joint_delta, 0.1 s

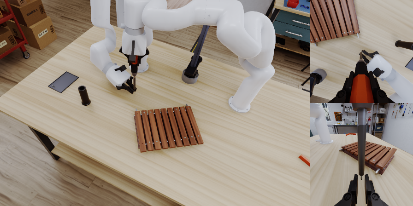R joints -46 11 15 161 68 75 -171, 318 -241 81, 20 94 -27, 98 -21 1, 14. L joints 39 31 37 71 -18 83 -82, 322 -218 288, 0 -1 -100, 41 -91 1, 30. Camera 958 134 887, -59 -21 -78, -42 90 8

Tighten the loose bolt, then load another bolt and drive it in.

R500499500500500500500499 L500500500498500502500470
